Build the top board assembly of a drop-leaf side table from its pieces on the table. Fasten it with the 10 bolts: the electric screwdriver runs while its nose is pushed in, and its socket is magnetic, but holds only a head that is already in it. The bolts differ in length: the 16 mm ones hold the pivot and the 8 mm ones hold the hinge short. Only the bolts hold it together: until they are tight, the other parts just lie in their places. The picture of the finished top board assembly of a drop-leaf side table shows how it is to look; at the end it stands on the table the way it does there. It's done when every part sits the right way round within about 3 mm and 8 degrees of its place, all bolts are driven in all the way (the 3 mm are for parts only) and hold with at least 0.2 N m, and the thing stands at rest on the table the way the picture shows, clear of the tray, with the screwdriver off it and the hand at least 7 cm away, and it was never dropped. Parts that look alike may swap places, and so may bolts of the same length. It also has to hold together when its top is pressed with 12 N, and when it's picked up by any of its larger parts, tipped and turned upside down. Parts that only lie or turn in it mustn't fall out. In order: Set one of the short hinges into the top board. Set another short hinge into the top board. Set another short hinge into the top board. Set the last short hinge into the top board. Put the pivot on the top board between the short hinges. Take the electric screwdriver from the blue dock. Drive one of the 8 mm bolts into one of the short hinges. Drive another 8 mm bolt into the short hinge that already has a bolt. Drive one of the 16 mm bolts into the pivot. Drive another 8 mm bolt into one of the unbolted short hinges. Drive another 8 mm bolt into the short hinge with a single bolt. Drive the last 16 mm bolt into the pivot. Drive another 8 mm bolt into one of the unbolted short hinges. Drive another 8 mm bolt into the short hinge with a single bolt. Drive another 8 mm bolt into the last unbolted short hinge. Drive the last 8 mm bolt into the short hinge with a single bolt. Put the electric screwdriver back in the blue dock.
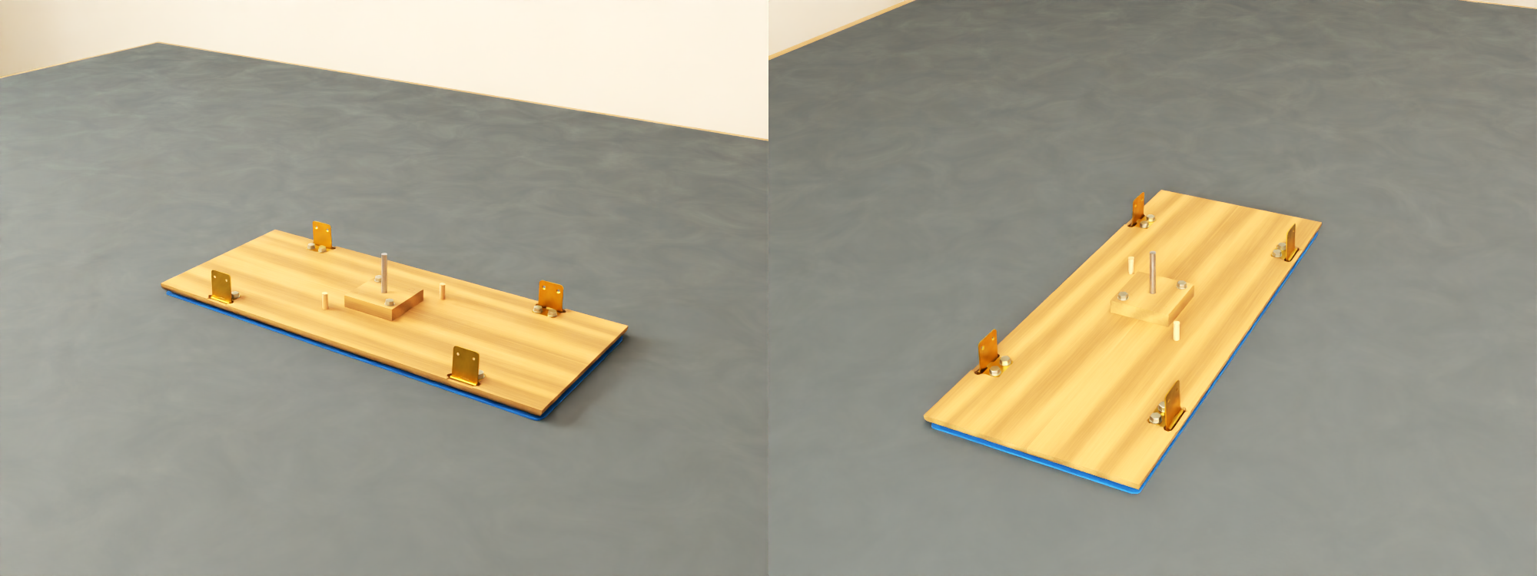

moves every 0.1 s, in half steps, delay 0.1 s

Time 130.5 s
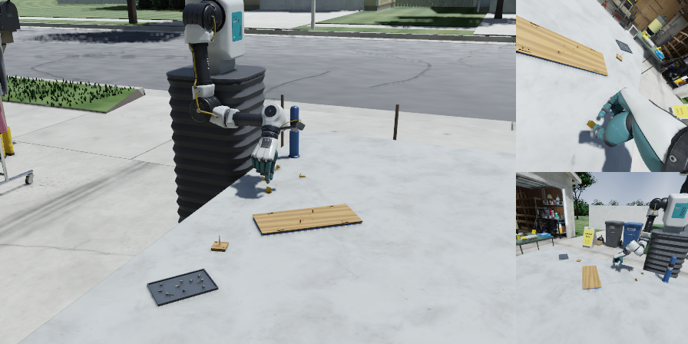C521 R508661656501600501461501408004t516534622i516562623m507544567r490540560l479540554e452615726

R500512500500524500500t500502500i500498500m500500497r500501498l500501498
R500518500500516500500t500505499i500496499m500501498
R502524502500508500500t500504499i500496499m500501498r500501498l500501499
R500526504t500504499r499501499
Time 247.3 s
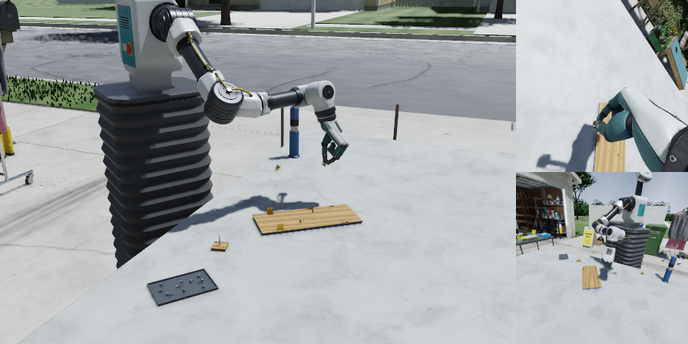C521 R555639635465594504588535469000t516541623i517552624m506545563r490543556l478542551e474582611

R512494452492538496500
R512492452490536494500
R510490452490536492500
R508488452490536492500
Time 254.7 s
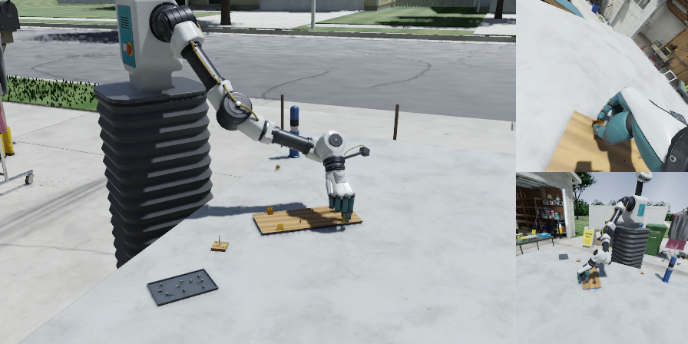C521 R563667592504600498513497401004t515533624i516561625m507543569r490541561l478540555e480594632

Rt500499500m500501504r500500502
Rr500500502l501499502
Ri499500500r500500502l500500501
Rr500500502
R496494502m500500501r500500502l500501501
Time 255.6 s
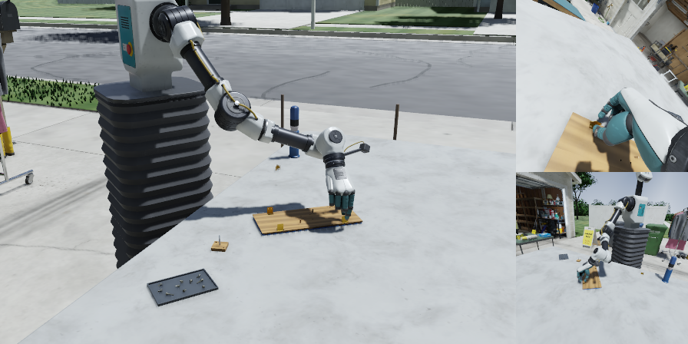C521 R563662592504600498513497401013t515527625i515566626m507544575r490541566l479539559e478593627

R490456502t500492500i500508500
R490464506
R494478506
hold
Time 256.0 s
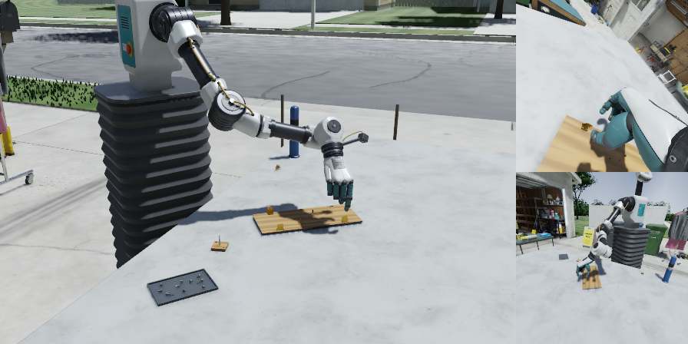C521 R561655592504600498513497401024t515520625i515574626m507544575r490541566l479539559e475591621

R498496502
hold
hold
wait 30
R500500502500498500500t500504500i500498500
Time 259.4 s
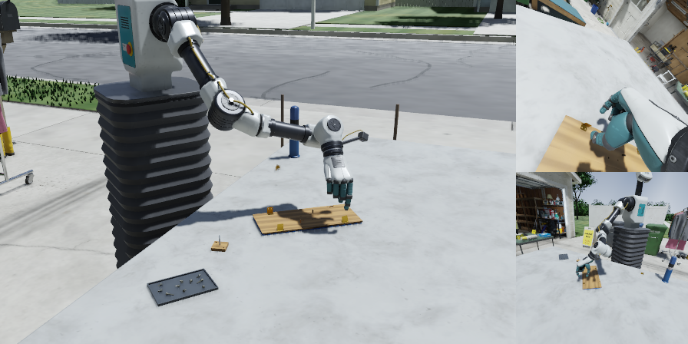C521 R561655592503600498513497401025t515519625i515574626m507544575r490541566l479539559e475591621

R502508500502494502500t500508499i500494499m500500499r500500499l500500499
R506518500504490504500t500511498i500491498m500500497r500500497l500500497
R506528500504488504500t501512498i501489498l501500497
R506532500502486504500t500506499i500494499m500500497r500500497
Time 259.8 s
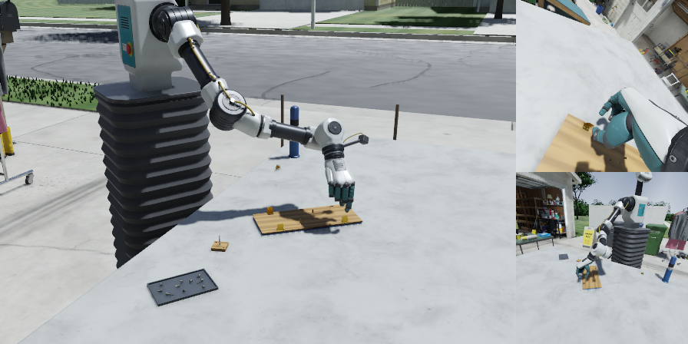C521 R562659592501600500519500402009t516530623i516565624m507544572r490541563l479539557e476592623

R504530500t500506499i500494499m500500497r500500497l501501498
R502526502500496500500t500503500i500498500m500500497l500500498
R498522504t501505499i501495499m500500497r500500497l500500498
R496516504t501505499i501495499m500500497r500500497l500500498
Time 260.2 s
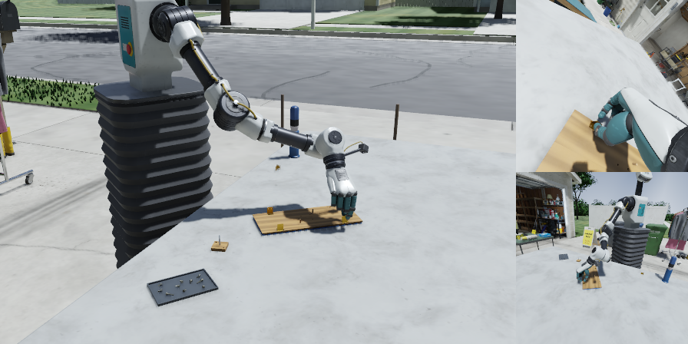C521 R563666592500600501524501403001t516536623i516560623m507544568r490541560l479540554e478593628

R496508504500500500500t500505499i500495499m500500497l500501498
R498500502t500504499m500500497r500501497l500501498
Ri500497500m500500497
Rt500499501i500501501m500501498l500501499
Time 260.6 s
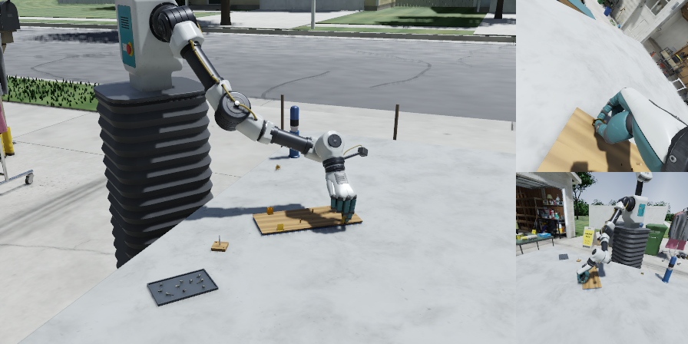C521 R563667592500600501524501403000t516541621i517555623m507544564r491541557l479541552e479594629

Rt500502500i500498500r499501499
Rt500504499i501497499
Ri501496499r499501499
hold
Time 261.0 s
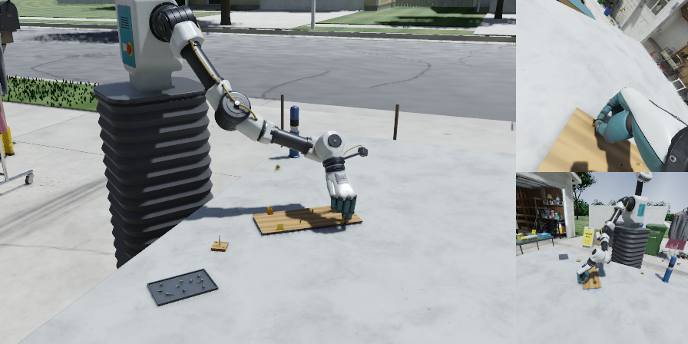C521 R563667592500600501524501403000t516542622i517554623m507545563r490542556l478541551e479594629

hold
Ri500496499
Rt500504499r500501500
R498492500
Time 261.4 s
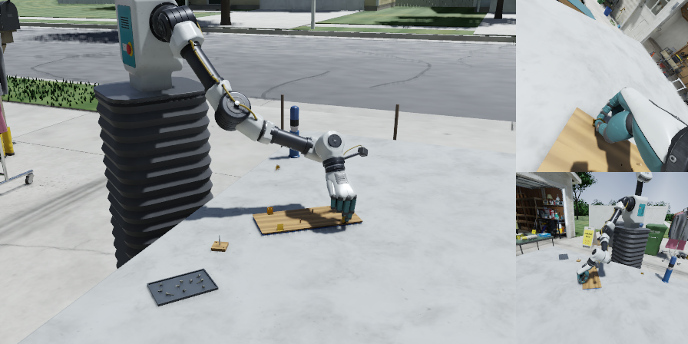C521 R563667592500600501524501403000t516542622i517554623m507545563r490543556l478541551e479594629

R498484500
R498478502i501496499
R496484502t501505499
Ri501495498
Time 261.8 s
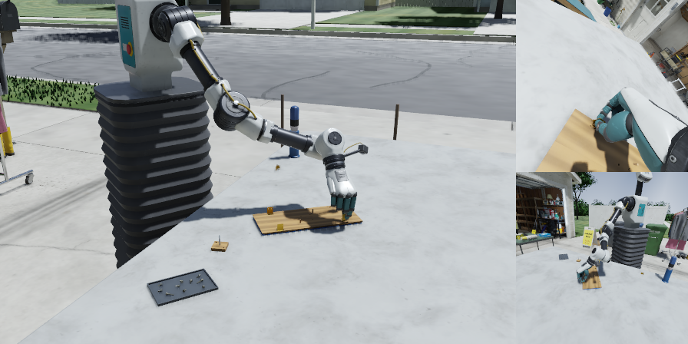C521 R563665592500600501524501403000t516542622i517554624m507545563r490543556l478542551e478593627

R498496502
Rt500505498i500494498
hold
hold
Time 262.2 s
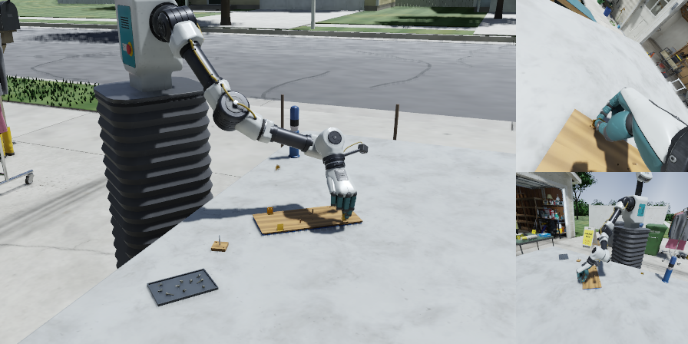C521 R563665592500600501524501403000t516542622i517554624m507545563r490543556l478542551e478593627

hold
Rt501506498
hold
hold
hold
Ri501494498
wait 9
R500496500496498504500
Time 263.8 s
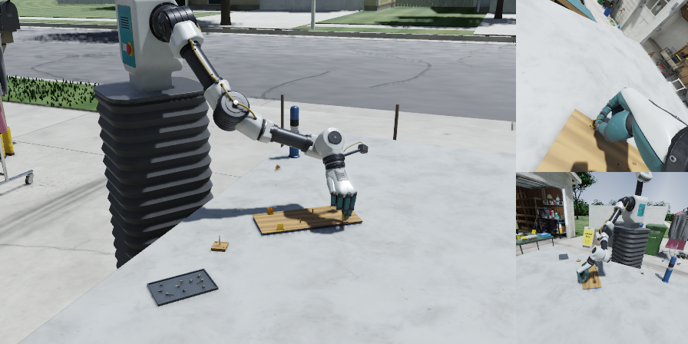C521 R563665592500600501524501403000t516542622i517554624m507545563r490543556l478542551e478593627

R502498500494498508500
R506500504490498512500
R506500506488496514500
R504500510490496514500
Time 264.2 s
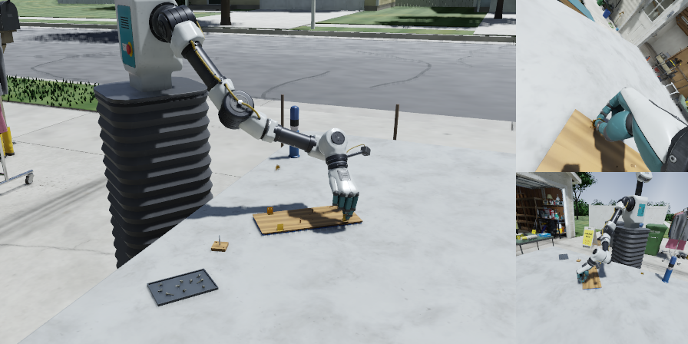C521 R564665592492600494526497403000t516542622i517554624m507545563r490543556l478542551e483593634

R502498510494496510500
R500496506496498506500
hold
hold
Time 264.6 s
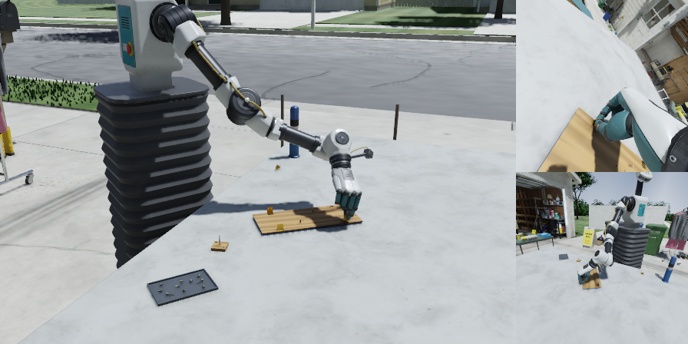C521 R564666593487599491528495404000t516542622i517554624m507545563r490543556l478542551e487592639

hold
hold
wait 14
R496498502500502500500
R494498502500506498500
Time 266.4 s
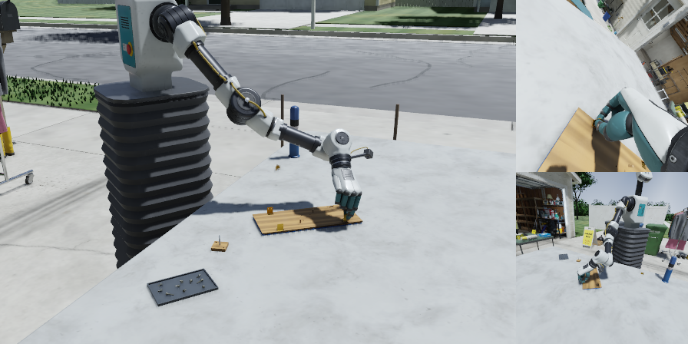C521 R564666593487599491527495404000t516542622i517554624m507545563r490543556l478542551e487592639

R494500502500506498500
R496500502
hold
R498498502
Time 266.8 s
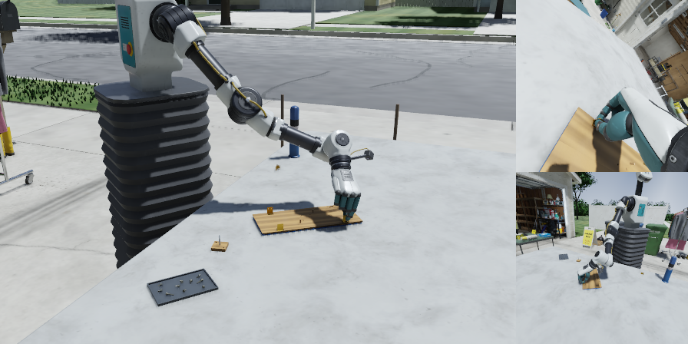C521 R564667593488599491525495403000t516542622i517554624m507545563r490543556l478542551e488592640

hold
hold
hold
hold
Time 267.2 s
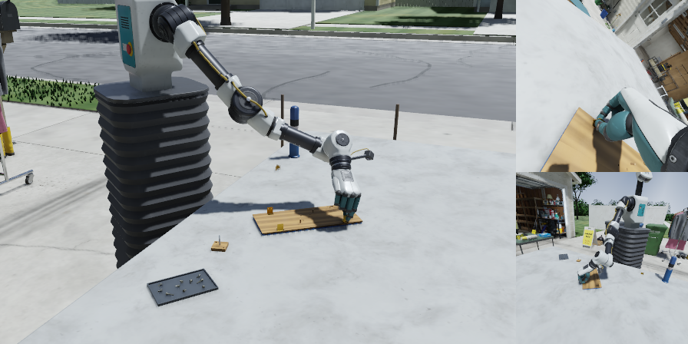C521 R564667593488599491525495403000t516542622i517554624m507545563r490543556l478542551e488592640

hold
R494496502
hold
R492496500
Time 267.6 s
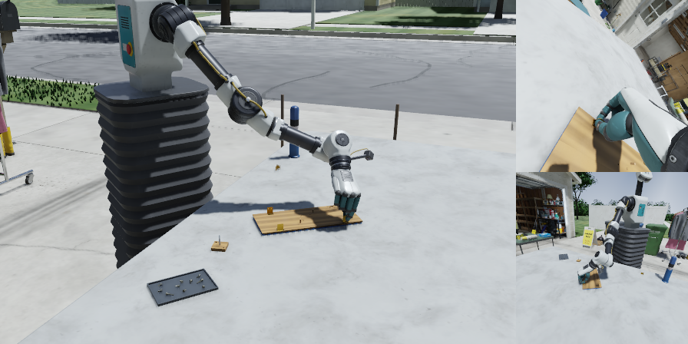C521 R564667593488599491525495403000t516542622i517554624m507545563r490543556l478542551e488592640

R492496500
hold
R494496502
hold
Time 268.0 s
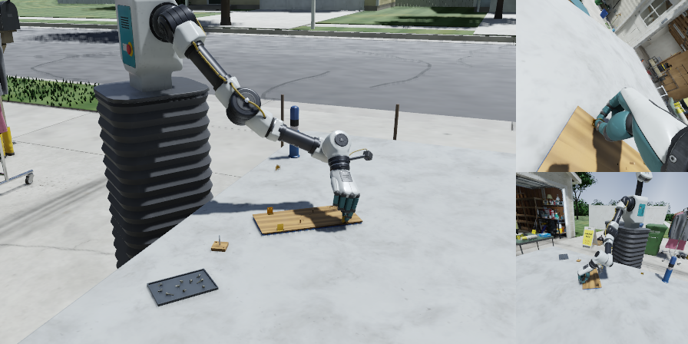C521 R563667593488599491525495403000t516542622i517554624m507545563r490543556l478542551e486593639

hold
hold
hold
hold
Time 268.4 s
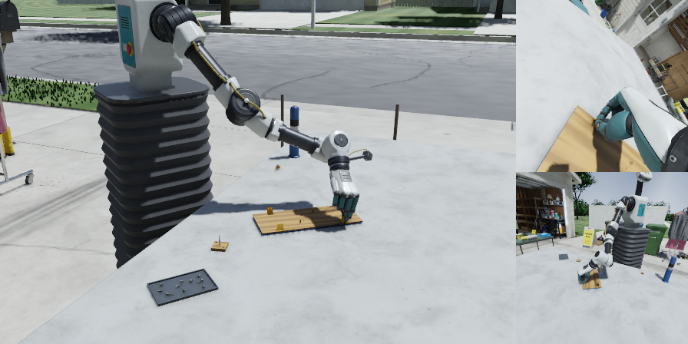C521 R563667593488599491525495403000t516542622i517554624m507545563r490543556l478542551e486593639

hold
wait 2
Rt501504499i501495498
Rt500502499i500498499
Rt500499500i500501500
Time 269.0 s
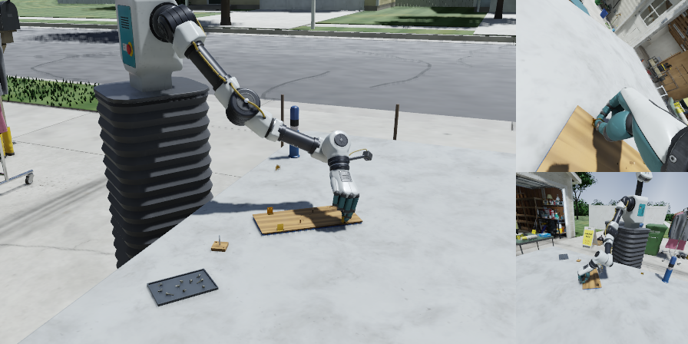C521 R563667593488599491525495403000t516542623i517554624m507545563r490543556l478542551e486593639

Rt500497500i500503500
hold
hold
Rt499497501i499502501m500500502r500498503l500499502
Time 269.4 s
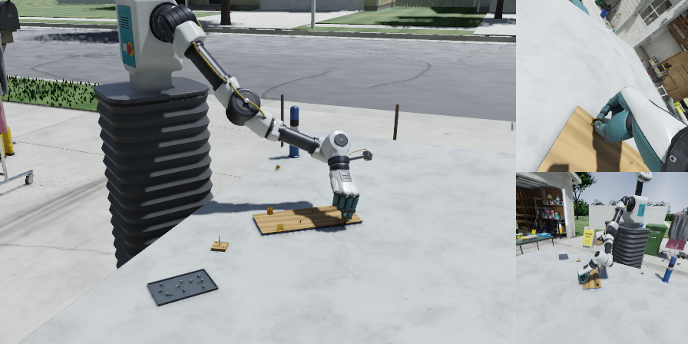C521 R563667593488599491525495403000t516539623i517556624m507545563r490543556l478542551e486593639

Rt499495501i499503501m500499507r500499503l500498505
Rt499495501i499503501m499500505r500498506l500499504
Rt500496501i500503501m499500503r500499505
Rm500499504r500500504l500500502
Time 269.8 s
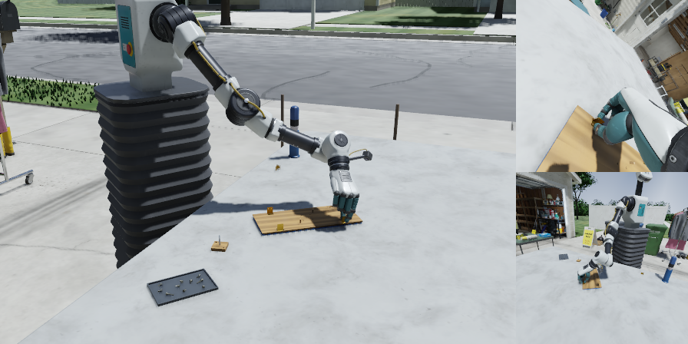C521 R563667593488599491525495403003t515534624i516560625m506544569r490541562l478540556e486593639

Ri500501500r500500502
Rt500499500m500499504r500500502l500500502
hold
R496484500m500501502r500500502l501500501
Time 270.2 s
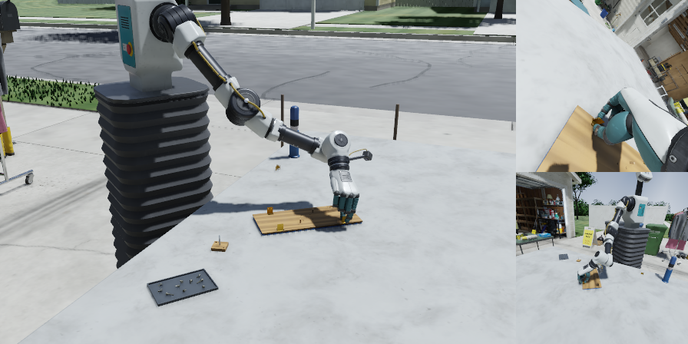C521 R563667593488599491525495403005t515532624i516561625m506543573r490541565l478540558e486593639

R496470500t500496500i499504500m500501501l501500501
R496456498t500489500i499511500
R492450498500502500500t500496500i500504500l500499501
R492450498t500491500i500509500
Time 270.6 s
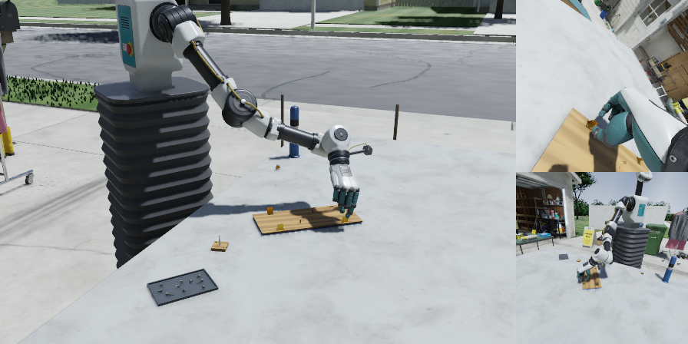C521 R562660592488599491524494403016t515525624i515569625m506544574r490541566l479540559e482593632

R490460502
R492474502
hold
R500494502
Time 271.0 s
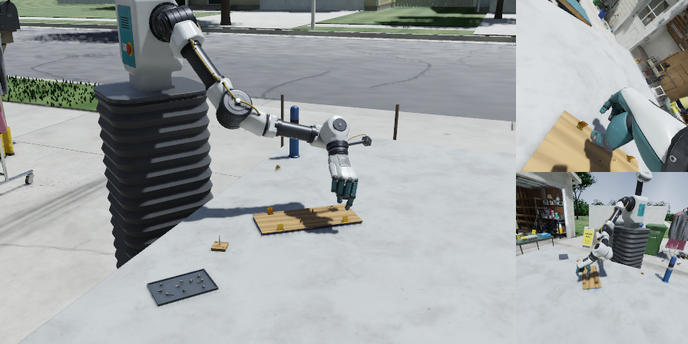C521 R561655592488599491524494403025t515520624i515574625m506544574r490541566l478539559e480592628

R500496502500498500500
hold
hold
hold
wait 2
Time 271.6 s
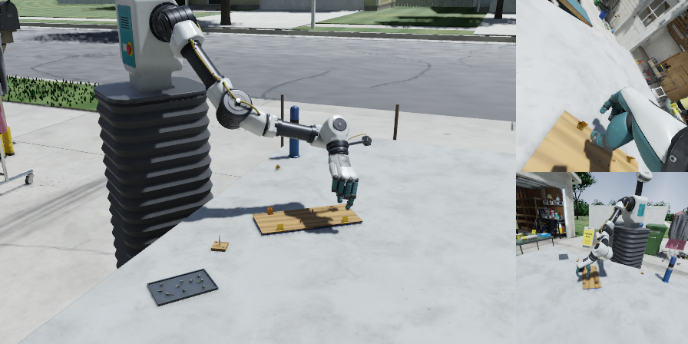C521 R561655592488599491525494403025t515519624i515574625m506544574r490541566l478539559e480592628

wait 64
B501502498
B505507492
B509513485
B514519478
B519525472
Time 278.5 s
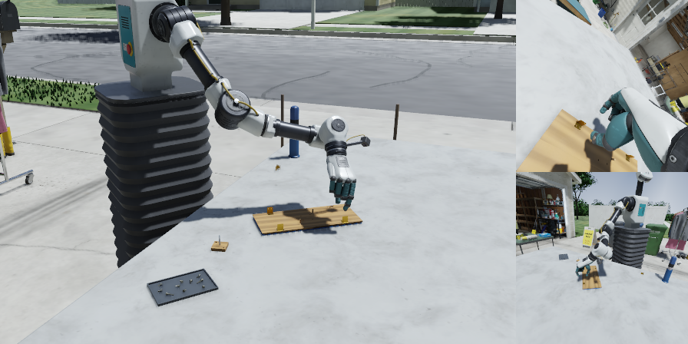C521 R558655591488599492522495403025t515519624i515574625m506544574r490541566l478539559e477592631

B523531464
B527536458
B531540452
B534544448
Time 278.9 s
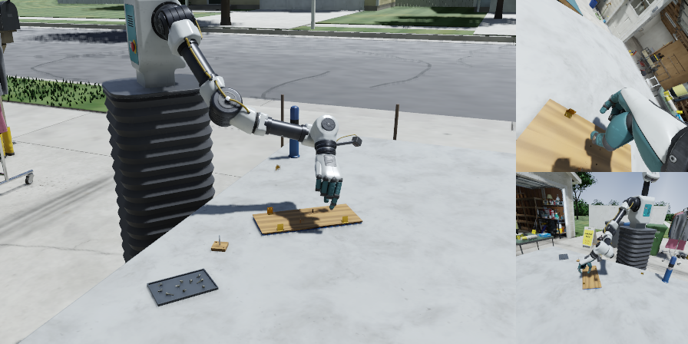C521 R547655593487599493511495401025t515519624i515574625m506544574r490541566l478539559e470592641

B537548443
B540551440
B542553436
B544555434
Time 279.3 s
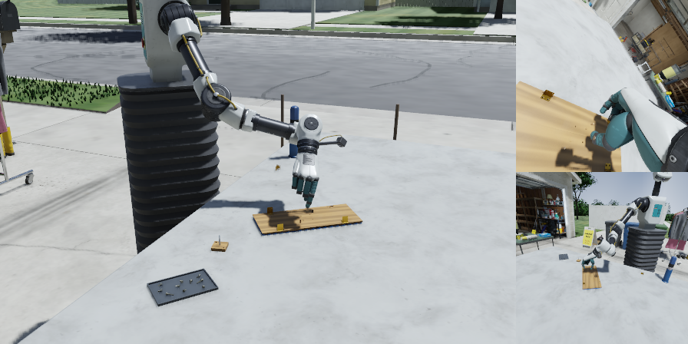C521 R530655597486599495494495400025t515519624i515574625m506544574r490541566l478539559e463592658

B545557432
B547558430
B546558431
B546558431
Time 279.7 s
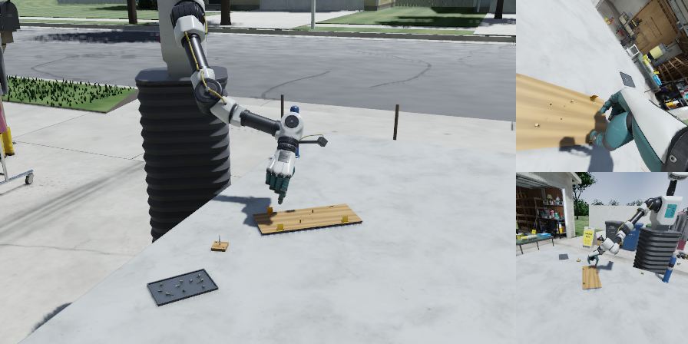C521 R512655606485599498474495404025t515519624i515574625m506544574r490541566l478539559e458592679

B545556433
B544554435
B541552438
B538549442
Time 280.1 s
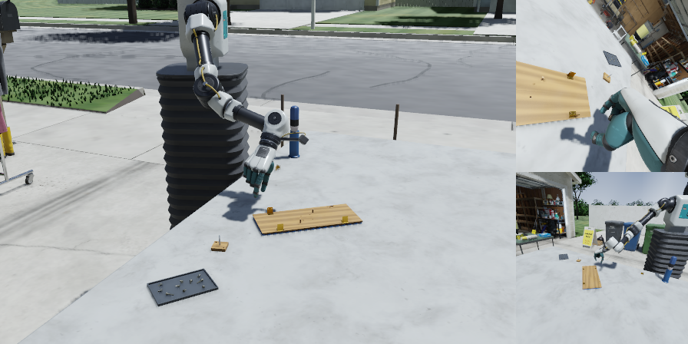C521 R496655618485599501456494410025t515519624i515574625m506544574r490541566l478539559e458592700

B536546445
B532541451
B528537456
B524532462
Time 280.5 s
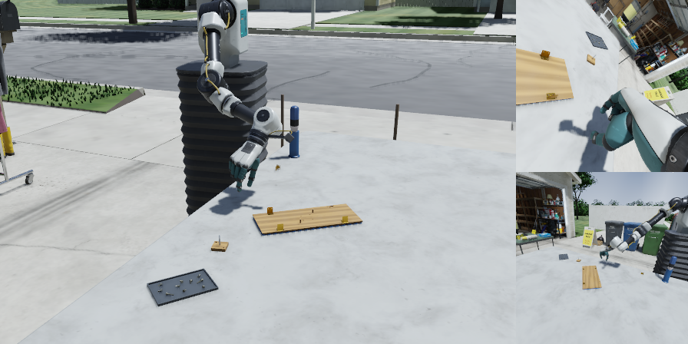C521 R486655629486599503442494418025t515519624i515574625m506544574r490541566l478539559e460592715

R498496502 B520527468
B515521476
B511515483
B507509489
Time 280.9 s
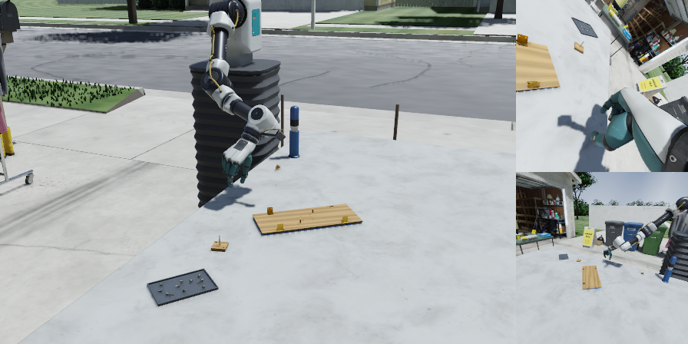C521 R480655636486599505436494424025t515519624i515574625m506544574r490541566l478539559e462592723

hold
hold
hold
hold
